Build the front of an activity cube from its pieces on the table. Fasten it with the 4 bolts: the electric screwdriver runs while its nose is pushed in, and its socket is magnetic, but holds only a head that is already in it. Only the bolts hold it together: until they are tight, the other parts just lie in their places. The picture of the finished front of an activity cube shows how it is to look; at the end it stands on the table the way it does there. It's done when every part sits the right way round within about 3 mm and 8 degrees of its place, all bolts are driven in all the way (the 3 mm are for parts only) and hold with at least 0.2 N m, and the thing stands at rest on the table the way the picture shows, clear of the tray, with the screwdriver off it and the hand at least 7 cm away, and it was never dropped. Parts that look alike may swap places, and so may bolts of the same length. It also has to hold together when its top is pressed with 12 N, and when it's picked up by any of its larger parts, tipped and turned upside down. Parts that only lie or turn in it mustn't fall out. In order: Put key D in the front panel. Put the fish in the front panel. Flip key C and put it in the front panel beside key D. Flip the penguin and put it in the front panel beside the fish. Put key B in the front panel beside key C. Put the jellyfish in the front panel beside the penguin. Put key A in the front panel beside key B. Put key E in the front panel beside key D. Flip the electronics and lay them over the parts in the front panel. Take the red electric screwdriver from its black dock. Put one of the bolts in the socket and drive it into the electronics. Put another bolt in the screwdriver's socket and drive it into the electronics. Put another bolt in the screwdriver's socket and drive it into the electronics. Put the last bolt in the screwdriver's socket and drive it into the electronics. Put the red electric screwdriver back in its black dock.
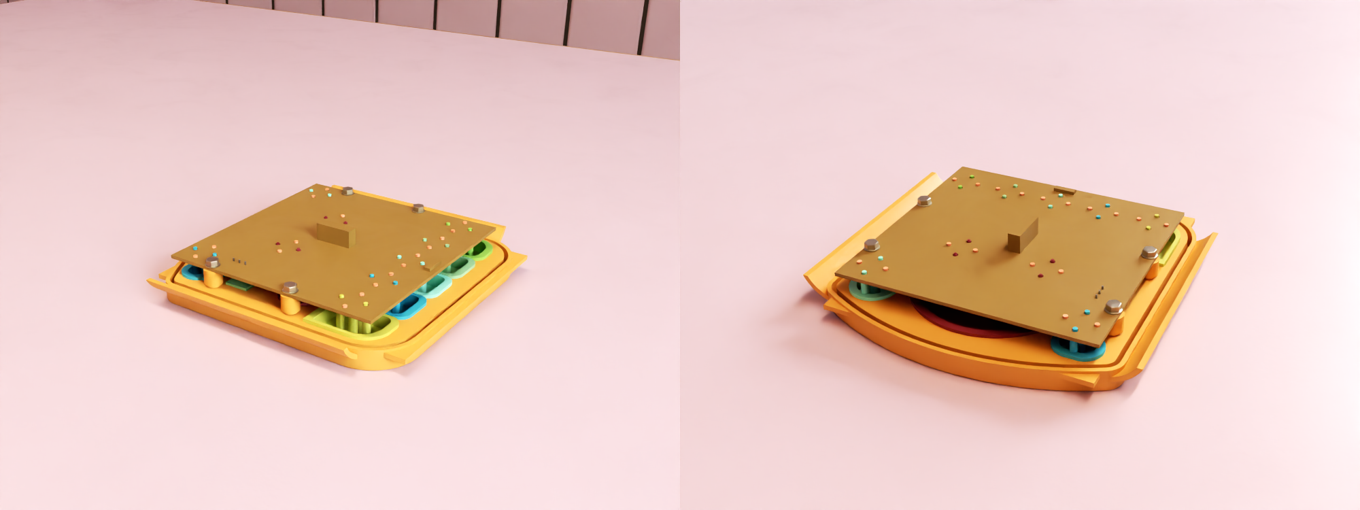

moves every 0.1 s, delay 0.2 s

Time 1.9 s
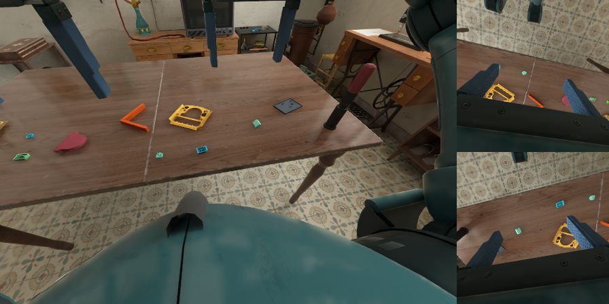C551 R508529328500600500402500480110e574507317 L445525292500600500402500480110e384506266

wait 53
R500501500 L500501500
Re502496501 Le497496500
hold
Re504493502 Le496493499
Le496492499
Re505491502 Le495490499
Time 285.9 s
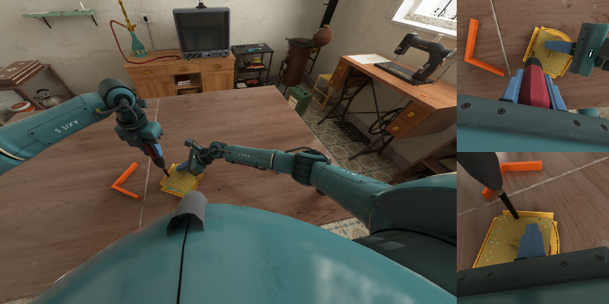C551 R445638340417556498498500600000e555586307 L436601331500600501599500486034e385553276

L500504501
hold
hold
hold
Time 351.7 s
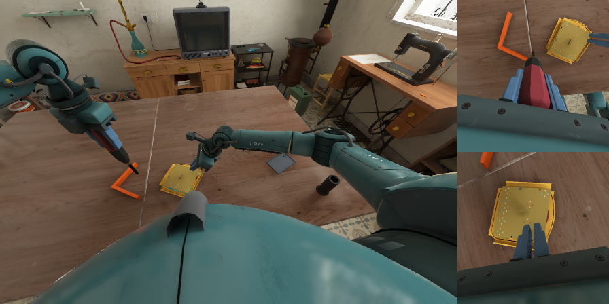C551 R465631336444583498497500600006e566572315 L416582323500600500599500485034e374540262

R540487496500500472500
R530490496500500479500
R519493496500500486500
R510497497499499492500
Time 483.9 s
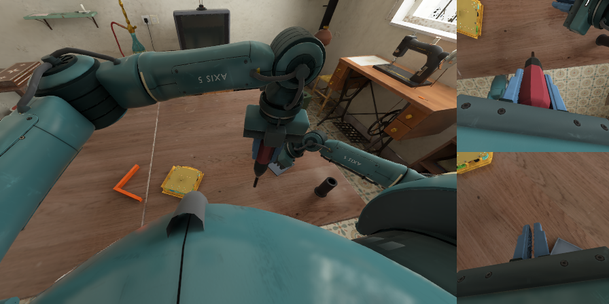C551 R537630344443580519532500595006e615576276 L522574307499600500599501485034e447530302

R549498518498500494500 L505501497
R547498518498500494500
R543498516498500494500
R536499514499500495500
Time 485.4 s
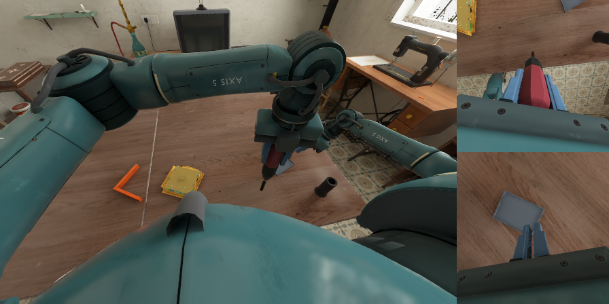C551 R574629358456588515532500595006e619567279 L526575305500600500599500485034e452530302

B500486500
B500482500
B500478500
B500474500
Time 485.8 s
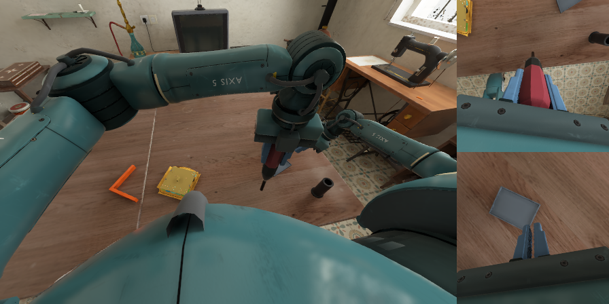C551 R574629358456588515532500595006e618567279 L526575305500600500599500485034e451530302

B500472500
B500469500
B500467500
B500465500
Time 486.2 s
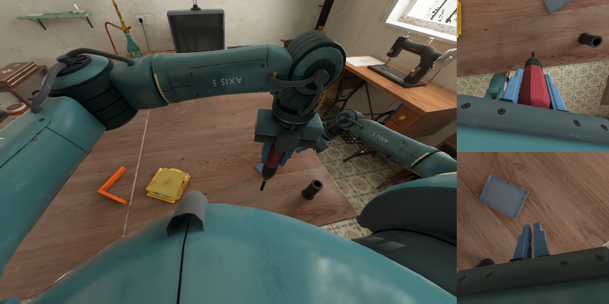C551 R574629358456588515532500595006e617567279 L526575305500600500599500485034e450530301

B500464500
B500463501
B500463501
B500463500
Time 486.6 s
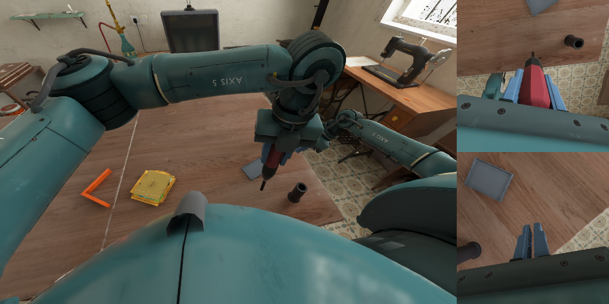C551 R574629358456588515532500595006e617567278 L526575305500600500599500485034e450530301

B500464500
B500465500
B500466500
B500469500
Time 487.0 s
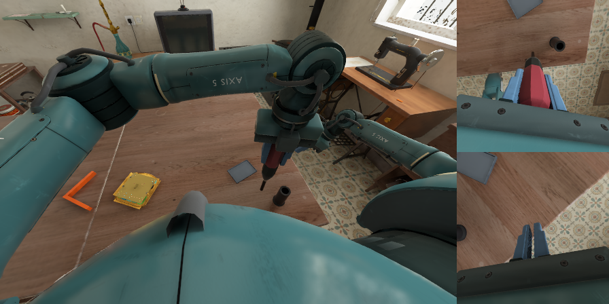C551 R574629358456588515532500595006e617567278 L526575305500600500599500485034e450530301

B500471500
B500474500
B500477500
B500482500
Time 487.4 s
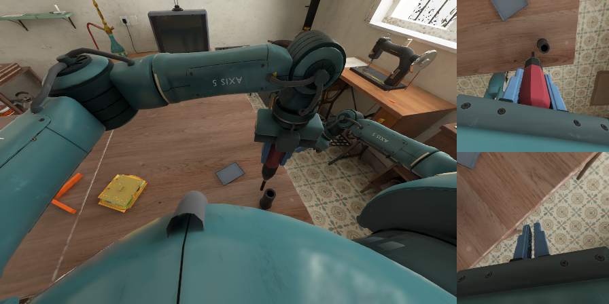C551 R574629358456588515532500595006e617567279 L526575305500600500599500485034e450530301

B500486500
B500489500
B500493500
hold
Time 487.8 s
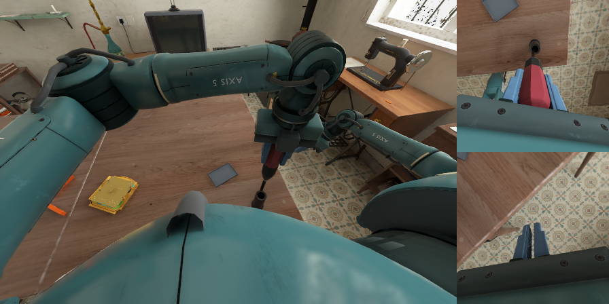C551 R574629358456588515532500595006e618567279 L526575305500600500599500485034e451530302

hold
hold
hold
hold
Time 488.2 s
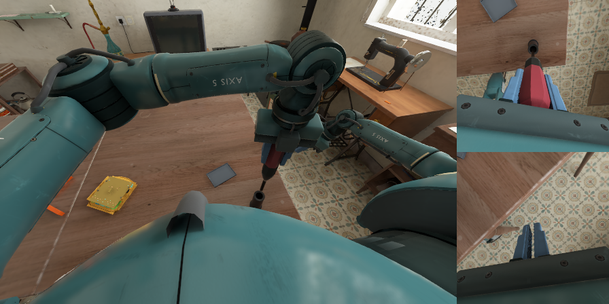C551 R574629358456588515532500595006e619567279 L526575305500600500599500485034e452530302

hold
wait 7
L500499500
L500505499
L500511499
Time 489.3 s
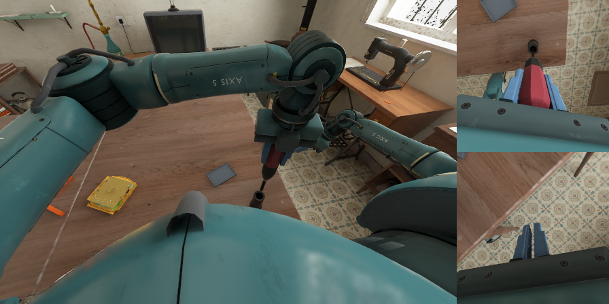C551 R574629358456588515532500595006e619567279 L526575305500600500599500485034e452530302

L499513499
L499512499
L500507499
hold
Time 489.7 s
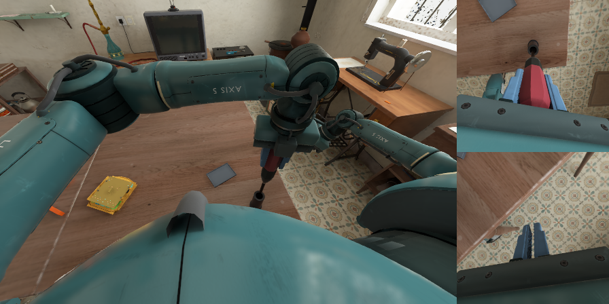C551 R574629358456588515532500595006e619567279 L526579305500600500599500485034e451532302

hold
hold
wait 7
L500502500
L501508500
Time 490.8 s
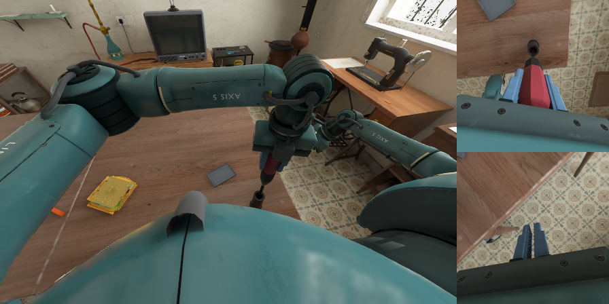C551 R574629358456588515532500595006e619567279 L526581304500600500599500485034e451533302

L501515500
L501521500499500499500
L500524500
L499526499
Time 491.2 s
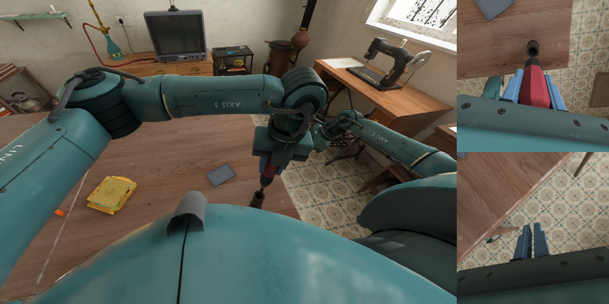C551 R574629358456588515532500595006e619567279 L526586304500600500599500485034e451535302

L499525499
L500524500
L500521501
L500515500
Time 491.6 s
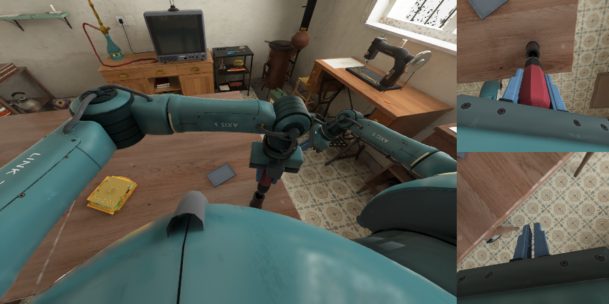C551 R574629358456588515532500595006e619567279 L526598304500600499599499485034e451541302

L500508499
hold
hold
hold
